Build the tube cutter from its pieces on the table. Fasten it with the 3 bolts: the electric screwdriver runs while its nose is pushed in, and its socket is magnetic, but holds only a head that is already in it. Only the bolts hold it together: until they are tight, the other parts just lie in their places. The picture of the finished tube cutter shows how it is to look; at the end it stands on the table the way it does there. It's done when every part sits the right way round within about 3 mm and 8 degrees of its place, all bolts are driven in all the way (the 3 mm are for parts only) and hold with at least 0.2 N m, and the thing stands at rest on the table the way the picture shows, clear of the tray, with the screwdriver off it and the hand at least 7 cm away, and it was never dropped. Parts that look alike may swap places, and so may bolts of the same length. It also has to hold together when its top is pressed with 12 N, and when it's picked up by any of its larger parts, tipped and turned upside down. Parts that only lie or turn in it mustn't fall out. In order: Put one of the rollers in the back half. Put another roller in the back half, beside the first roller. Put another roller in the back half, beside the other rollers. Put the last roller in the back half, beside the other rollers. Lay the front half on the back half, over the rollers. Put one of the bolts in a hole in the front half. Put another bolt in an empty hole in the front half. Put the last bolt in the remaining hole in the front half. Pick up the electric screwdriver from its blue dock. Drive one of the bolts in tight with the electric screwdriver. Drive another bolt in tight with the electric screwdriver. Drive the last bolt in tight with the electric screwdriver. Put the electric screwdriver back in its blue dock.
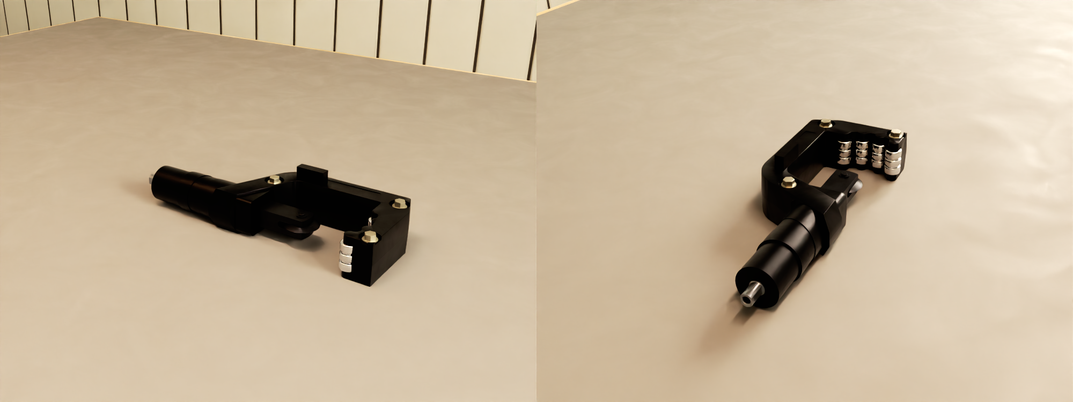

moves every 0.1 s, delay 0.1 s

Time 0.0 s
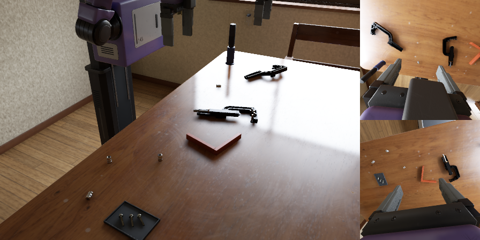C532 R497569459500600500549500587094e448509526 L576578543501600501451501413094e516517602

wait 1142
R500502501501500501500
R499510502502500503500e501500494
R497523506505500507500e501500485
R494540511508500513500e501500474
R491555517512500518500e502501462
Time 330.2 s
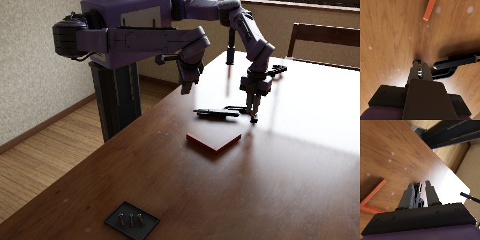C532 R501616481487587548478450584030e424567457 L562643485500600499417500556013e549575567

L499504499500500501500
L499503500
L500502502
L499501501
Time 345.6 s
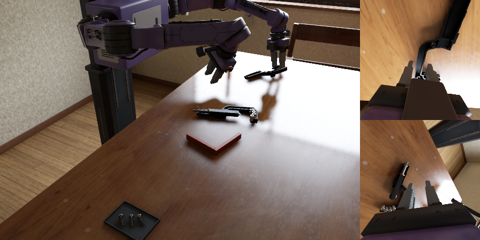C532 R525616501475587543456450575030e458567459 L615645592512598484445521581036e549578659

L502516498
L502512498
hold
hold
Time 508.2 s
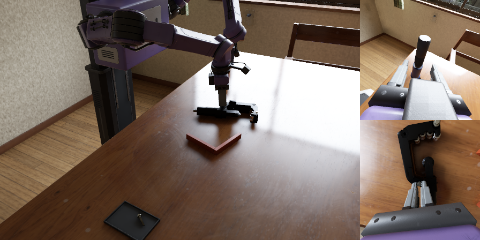C532 R539644503511599502490503401023e463561464 L563617621511540591599499488059e542539631

R500496501
R499490499500503500504
R497482496500508500500
R494476490500517499500
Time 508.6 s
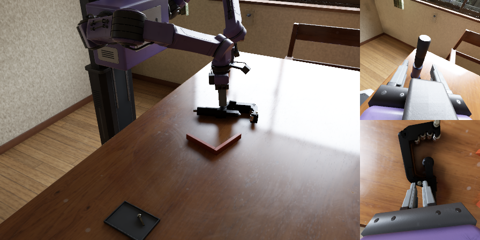C532 R539643503511599502490503401019e463561464 L563617621511540591599499488059e542539631

R491473484500526498500e482481496
R488477477500534498500
R485483471501539497500
R482490465501542497500
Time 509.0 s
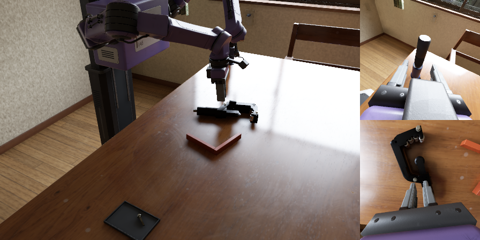C532 R536636499512599499469503405019e459556463 L563617621511540591599499488059e542539631

R480495459501543496500e470488489
R477499456501544496500
R476502454501544495500
R474503453501544495500
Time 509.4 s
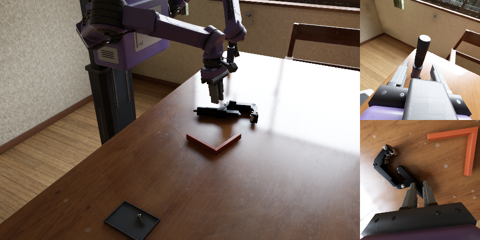C532 R531634487515599495431507428019e450551460 L563617621511540591599499488059e542538631

R474502453501543494500e464498490
R474501453502543493500
R474501452502543493500
R474501451503543492500
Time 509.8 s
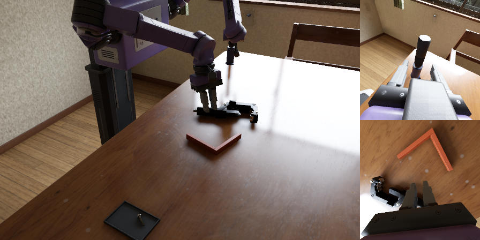C532 R523634473517598489407513466019e439550457 L563617621511540591599499488059e542539631

R474501452503543492500
R474502452503543491500e463507493
R474502453503543490500
R475502452503543490500
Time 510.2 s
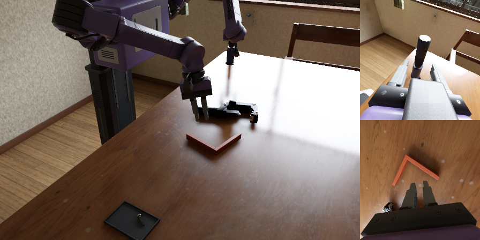C532 R515635459520597484403521510019e428551455 L563617621511540591599499488059e542539632

R475502452504543489500
R475501451504542489500e467514496
R475501452504542488500
R475501452504542488500
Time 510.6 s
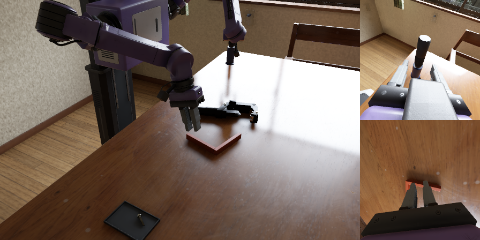C532 R507635444522595479420530552019e417554453 L563617621511540591599499488059e542539632

R475502452505542487500e468522498
R474502452505542486500
R473502451505541486500
R473501451505541485500
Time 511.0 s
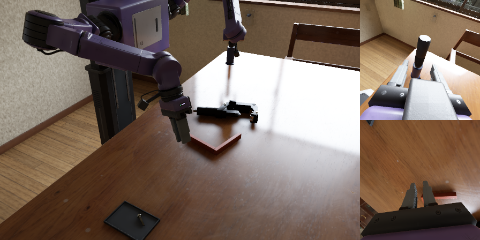C532 R500636430524593473454535582019e407561452 L563617621511540591599499488059e542539631

R473501451506540485500e471538502
R474501452506540484500e473545502
R474502452506540483500
R474502451506540483500
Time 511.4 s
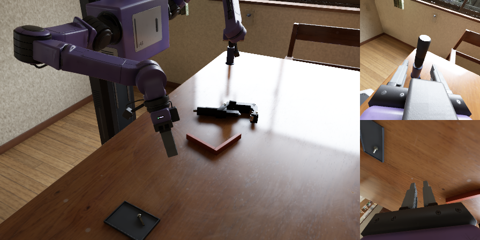C532 R492636415527591468498533594019e397571453 L563617621511540591599499488059e542539632

R473502450507540483500
R473501451507540482500
R474501452507540481500
R475503454507539481500e492513504
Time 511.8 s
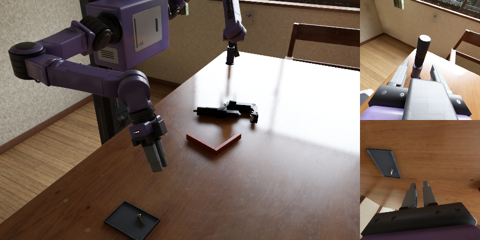C532 R484637401529589463542523588019e392582454 L563617621511540591599499488059e542539631

R477504455507538480500
R479507458507535481500
R483511462506531483500
R487515467505524487500
